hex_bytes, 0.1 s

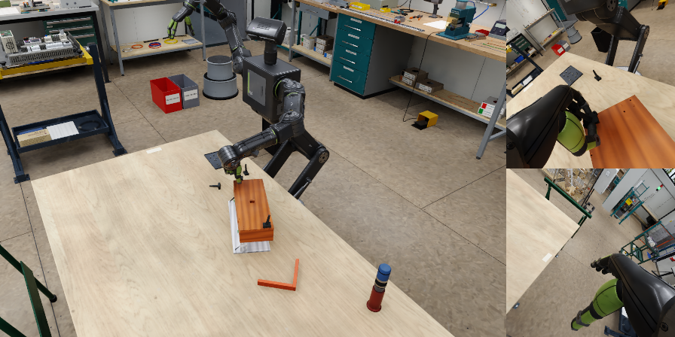R -353 582 2069, 0 100 0, -84 0 -54, 96, tips 15 -12 123, 21 106 124, 4 106 125, -13 107 122, -28 104 102. L -40 977 1354, 20 98 3, 13 0 -99, 8, tips 16 -29 106, 18 -59 108, 7 -45 63, -10 -43 56, -22 -42 51. Base. Camera 1103, 1 56 83, 100 -2 0

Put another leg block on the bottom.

8008008008008008000008008008008008008008008008008008008008008008007F77FD83080E8207D0FFF800800800800800800800800800800800800800800800800800800
